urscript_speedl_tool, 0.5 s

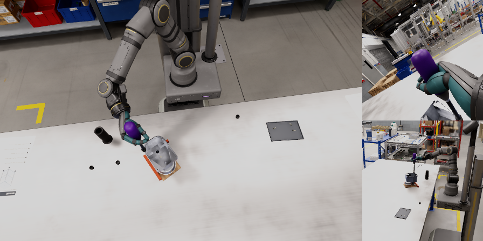R -138 589 244, 90 24 -36, -38 4 -93, 0, tips 13 38 103, 18 51 103, 4 41 104. Base. Camera 870, -4 89 46, 100 4 0

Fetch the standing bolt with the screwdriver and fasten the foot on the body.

speedl(in_tool([-0.005, -0.001, 0.001, 0.00, 0.02, -0.02]), a=5)
rq_move(255)
set_thumb([0.000, 0.000, 0.000])
set_index([0.000, 0.000, 0.000])
set_middle([0.000, 0.000, 0.000])
set_base([0.000, 0.000, 0.000])
